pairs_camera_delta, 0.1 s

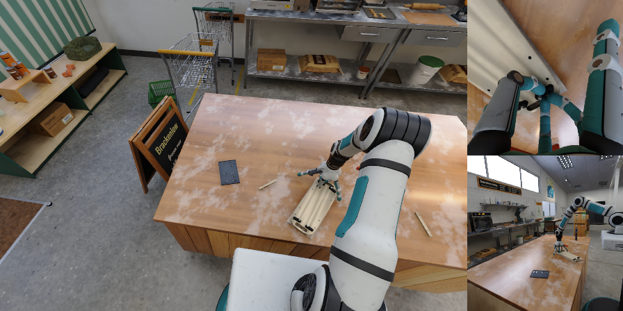R 438 135 1017, 0 62 78, 65 -60 47, 9, tips 0 -13 134, 107 -35 134, 7 10 132, -7 10 133, -102 -33 138. Base. Camera 900, 0 -62 -78

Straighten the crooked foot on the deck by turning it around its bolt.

position x=+0 y=+0 z=+0 rotation rx=+0.0 ry=-0.1 rz=-0.1 grip=-9 thumb thumb_x=+0 thumb_y=+4 thumb_z=-3 index index_x=+0 index_y=+0 index_z=+0 middle middle_x=+1 middle_y=-2 middle_z=-1 ring ring_x=-1 ring_y=-2 ring_z=-1 little little_x=-1 little_y=+0 little_z=+0 | base forward=+0 left=+0 turn_left=+0.0
